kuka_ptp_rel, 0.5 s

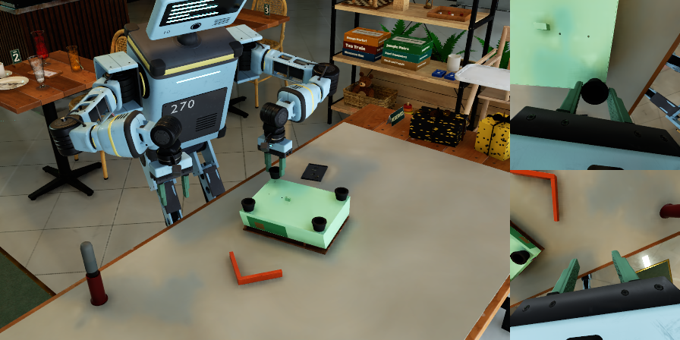R joints 107 51 -77 97 -93 99 45, 522 -297 230, 0 0 -100, 0 -100 0, 60. L joints 103 33 -91 110 -100 87 7, 439 115 133, 0 0 -100, -94 -33 0, 45. Torso joints 438. Base. Camera 1729 -794 1060, -73 47 -51, 56 83 -4

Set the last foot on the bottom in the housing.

L: PTP_REL {A1 -1.47, A2 -0.51, A3 -0.86, A4 -0.90, A5 -1.69, A6 -1.18, A7 -0.15}
L: GRIP(34.8)
